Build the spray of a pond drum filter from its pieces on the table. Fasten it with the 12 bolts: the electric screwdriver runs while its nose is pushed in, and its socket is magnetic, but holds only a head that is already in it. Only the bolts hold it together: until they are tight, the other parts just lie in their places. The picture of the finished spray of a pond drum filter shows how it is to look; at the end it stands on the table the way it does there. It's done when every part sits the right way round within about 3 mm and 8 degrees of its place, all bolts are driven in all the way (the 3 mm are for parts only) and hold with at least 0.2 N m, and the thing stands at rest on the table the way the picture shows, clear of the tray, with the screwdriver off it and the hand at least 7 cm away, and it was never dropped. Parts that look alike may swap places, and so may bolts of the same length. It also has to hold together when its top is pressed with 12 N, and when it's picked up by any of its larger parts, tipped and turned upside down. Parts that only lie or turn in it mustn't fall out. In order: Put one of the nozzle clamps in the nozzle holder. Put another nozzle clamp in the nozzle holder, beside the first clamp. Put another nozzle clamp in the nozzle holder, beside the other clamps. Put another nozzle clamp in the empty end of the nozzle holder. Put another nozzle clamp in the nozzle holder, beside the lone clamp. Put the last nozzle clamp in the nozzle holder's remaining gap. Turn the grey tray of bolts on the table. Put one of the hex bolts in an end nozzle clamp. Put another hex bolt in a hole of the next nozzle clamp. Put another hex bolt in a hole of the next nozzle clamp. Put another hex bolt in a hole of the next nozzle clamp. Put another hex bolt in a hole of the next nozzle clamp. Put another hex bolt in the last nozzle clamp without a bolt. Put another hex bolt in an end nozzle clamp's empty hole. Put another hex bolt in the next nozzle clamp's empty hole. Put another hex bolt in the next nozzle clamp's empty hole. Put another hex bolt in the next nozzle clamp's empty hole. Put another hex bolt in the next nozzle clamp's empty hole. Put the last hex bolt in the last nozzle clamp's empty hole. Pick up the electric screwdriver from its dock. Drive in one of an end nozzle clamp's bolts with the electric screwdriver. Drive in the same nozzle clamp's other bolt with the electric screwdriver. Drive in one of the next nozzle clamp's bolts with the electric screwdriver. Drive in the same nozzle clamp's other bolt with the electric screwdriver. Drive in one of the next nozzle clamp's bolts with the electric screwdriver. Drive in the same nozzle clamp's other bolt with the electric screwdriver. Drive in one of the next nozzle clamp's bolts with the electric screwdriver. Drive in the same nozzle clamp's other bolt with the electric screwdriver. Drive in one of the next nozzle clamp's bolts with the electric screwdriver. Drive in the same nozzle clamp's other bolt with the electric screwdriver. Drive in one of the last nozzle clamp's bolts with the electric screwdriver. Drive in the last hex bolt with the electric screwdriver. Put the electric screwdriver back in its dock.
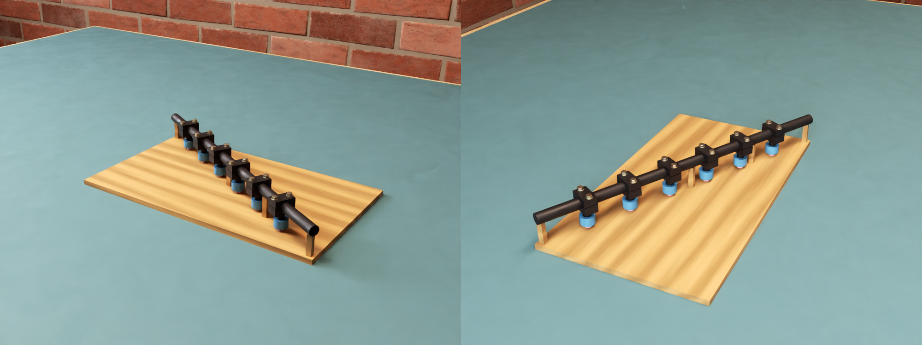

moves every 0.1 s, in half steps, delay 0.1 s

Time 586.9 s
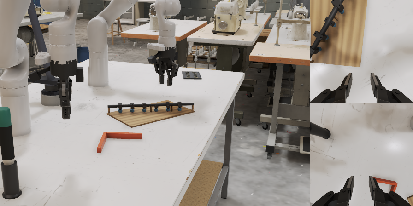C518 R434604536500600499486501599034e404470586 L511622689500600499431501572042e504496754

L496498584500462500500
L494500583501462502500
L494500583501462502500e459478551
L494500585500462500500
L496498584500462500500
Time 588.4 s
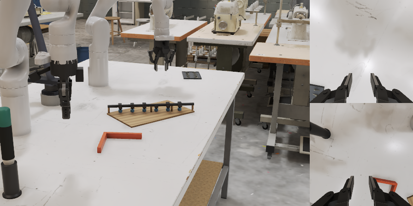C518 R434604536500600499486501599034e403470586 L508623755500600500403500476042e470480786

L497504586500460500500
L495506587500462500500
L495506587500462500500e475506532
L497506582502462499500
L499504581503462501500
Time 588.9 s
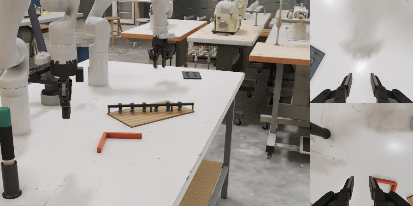C518 R434604536500600499486501599034e403470586 L507624777500600499417500444042e462480794

L499500581500462500500
L496500584500462500500
L494506585500462500500
L496508584502462499500e488514532
L494506583503460501500
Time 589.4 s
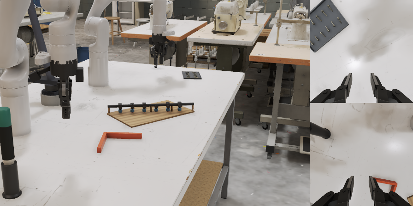C518 R434604536500600499486501599034e403470586 L506625799500600500441500419042e457482800

L494504583501460502500
L494506583500462500500
L495508587502462499500
L496510584500462500500
L496512584500462500500
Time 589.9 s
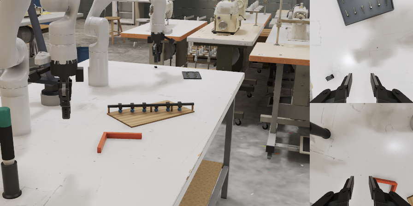C518 R434604536500600499486501599034e403470586 L505626821500600500473500404042e455486808

L495514582500462500500
L495516576502464499500
L496516567502468499500
L498516554500476500500
L498518541500482500500
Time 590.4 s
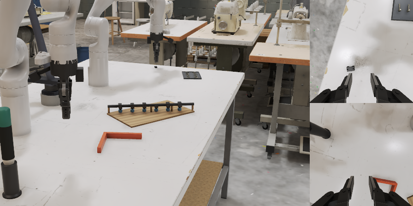C518 R434604536500600499486501599034e404470586 L503630841500600500506500400042e455492816

L498516524500490500500
L500512511503496501500
L501506504
hold
L500500500500500500500
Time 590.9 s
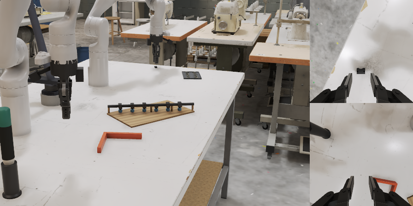C518 R434604536500600499486501599034e404470586 L503633847499600500515500401042e457496819

hold
L500500500
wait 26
L500502500
L501508502
L501514502
L501520502
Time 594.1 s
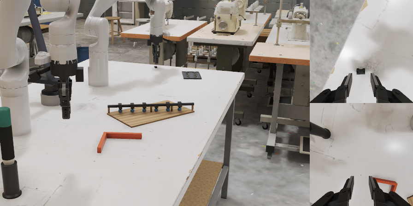C518 R434604536500600499486501599034e403470586 L503634847499600500515500401042e457496820

L499520503
L498520501
L498514501
L500510500
hold
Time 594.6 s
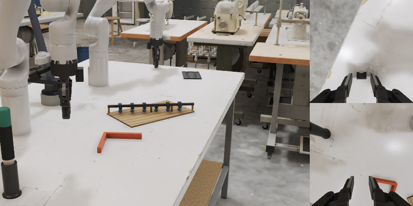C518 R434604536500600499486501599034e404470586 L503639847499600500515500401042e459499822

hold
L500500500500500500470
hold
hold
hold
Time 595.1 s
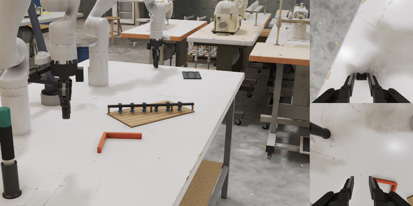C518 R434604536500600499486501599034e403470586 L503639847499600500515500401023e459499822

hold
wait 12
L500498500
L500494500
L499486498
L497480492e487488492
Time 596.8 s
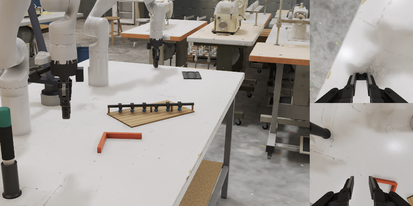C518 R434604536500600499486501599034e403470586 L503639847499600500515500401023e459499822

L497476480
L497472463
L499472443
L498474424
L498478411
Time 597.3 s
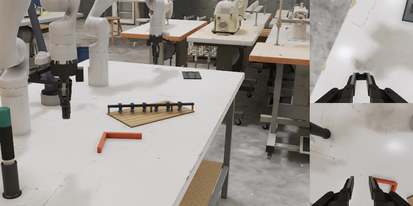C518 R434604536500600499486501599034e403470586 L502632838499600500515500401023e457493816

L497482403
L498486399
L498486394
L500486392
L500490394498502501500e509476448
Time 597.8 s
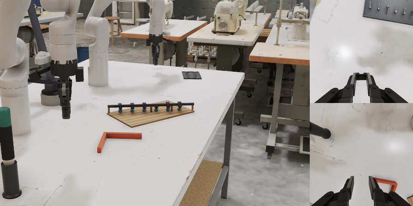C518 R434604536500600499486501599034e403470586 L502628812499600500515500401023e459483801

L501490396
L501488396
L503486395
L500488398
L497490397
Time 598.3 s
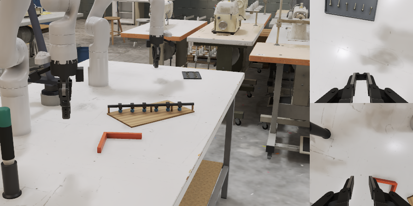C518 R434604536500600499486501599034e403470586 L502625785499600500514500401023e462477785

L495492398
L497494397499502498500
L499492396e508492452
L498492394
L499492396
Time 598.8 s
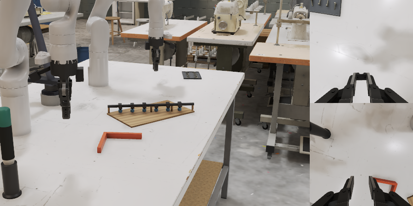C518 R434604536500600499486501599034e403470586 L502623758500600500514500401023e465474770

L495496398
L498500399
L499500396
L498500394498502501500
L500500394
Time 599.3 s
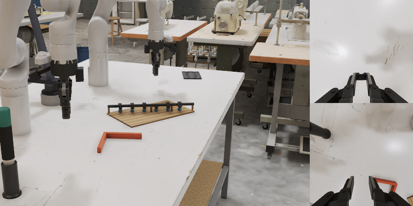C518 R434604536500600499486501599034e403470586 L501622731500600500514500401023e469474757

L501502396e532514448
L501502396
L499500396
L500496394500502500500
L503496395
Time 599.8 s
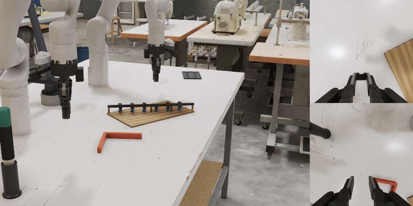C518 R434604536500600499486501599034e403470586 L501622704500600500513500401023e475477742

L503498397
L500500400
L498502399e522526441
L497502397
L497502397
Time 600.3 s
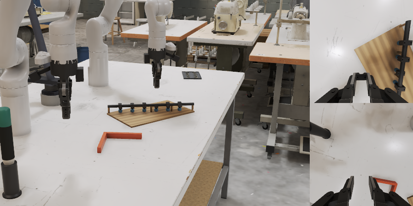C518 R434604536500600499486501599034e403470586 L501622677500600500512500401023e480482727

L501504396
L502510404
L502514416500502500500
L501518438
L500518458
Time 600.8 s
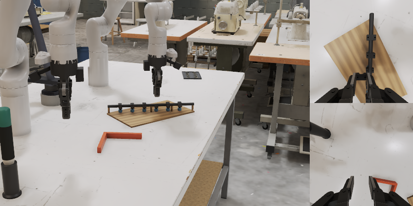C518 R434604536500600499486501599034e403470586 L501624653499600501512501401023e483490710

L499516475
L500512487
L501510497
L500504500
hold
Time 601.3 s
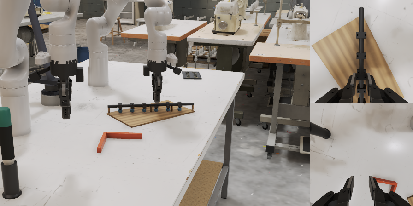C518 R434604536500600499486501599034e403470586 L501627648500600500511500401023e485494704

hold
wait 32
L500504500
L498506501
L496512501
L497514499501502502500
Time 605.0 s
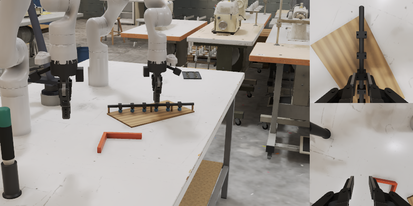C518 R434604536500600499486501599034e403470586 L501628648500600500512500401023e485495704

L498514501
L500510500
hold
L499504503
hold
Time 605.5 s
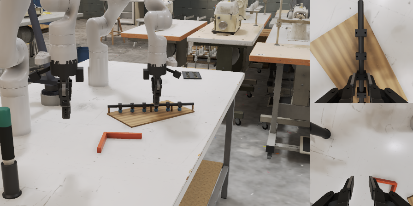C518 R434604536500600499486501599034e403470586 L501631648499600501511501401023e486496703

hold
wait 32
L499502503500500500515
L499502503500500500511
hold
hold
